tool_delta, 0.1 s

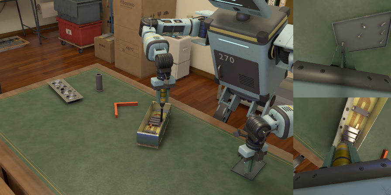R 94 774 1382, 1 100 -3, -94 0 -33, 32. L 435 879 1004, 0 100 0, 90 0 43, 8. Base. Camera 918, 1 48 88, 100 -2 0

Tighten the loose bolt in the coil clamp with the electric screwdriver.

R500499496500500500468 L500500500500500500510 B500500500
